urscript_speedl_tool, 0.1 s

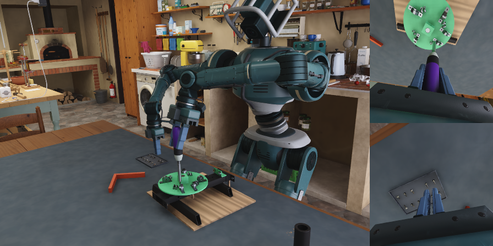R -152 526 1364, 5 100 -4, 44 -6 -89, 7. L -43 340 940, -28 94 -20, 58 0 -81, 29. Base. Camera 584, -1 28 96, 100 5 0

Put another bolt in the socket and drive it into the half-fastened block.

speedl(in_tool([-0.005, -0.024, 0.072, 0.14, -0.01, -0.13]), a=5) # right
rq_move(235) # right
speedl(in_tool([0.000, 0.000, 0.000, 0.00, 0.00, 0.00]), a=5) # left
rq_move(255) # left
set_base([0.000, 0.000, 0.00])
